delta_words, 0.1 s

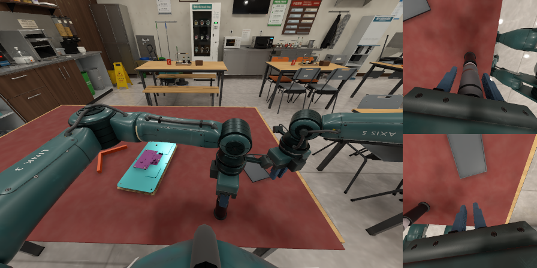R 257 393 278, 1 100 1, 96 -1 27, 16. L 68 380 209, 0 100 -1, -22 -1 -97, 58. Base. Camera 524, 0 61 79, 100 0 0

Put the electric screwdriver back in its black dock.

R right 0 L up 13 B500500500
